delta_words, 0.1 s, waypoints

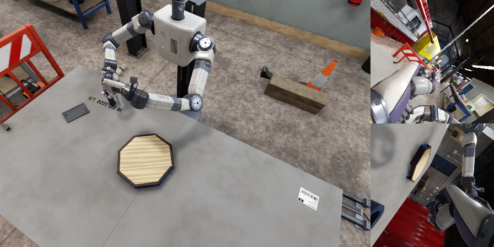R -422 857 715, -47 19 -86, 88 0 -48, 0, tips 17 39 106, 19 51 108, 7 45 63, -10 43 56, -22 42 51. L -340 634 701, -36 -5 93, 92 14 37, 0, tips 36 -65 102, 20 -35 72, 5 -34 71, -8 -29 68, -21 -28 67. Base. Camera 1048, 4 84 54, 100 -5 0

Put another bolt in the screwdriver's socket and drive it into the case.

R right 1 tipaway 0 open 1t500504498i501495497m500500500r500500500l501500500 L right 1 tipaway 0t498494496i503492483m499489484r499487487l499488478 B499507457
